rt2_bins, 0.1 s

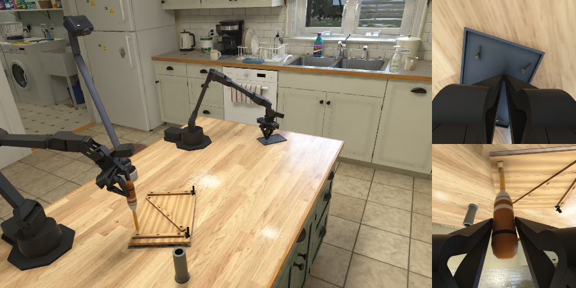R 353 -290 219, 44 26 -86, -51 86 0, 31. L 434 685 15, 0 0 -100, -90 43 0, 2. Camera 1051 -849 784, -48 76 -44, 86 51 -5

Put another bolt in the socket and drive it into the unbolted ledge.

0 128 128 127 128 128 128 152 128 128 128 128 128 128 251
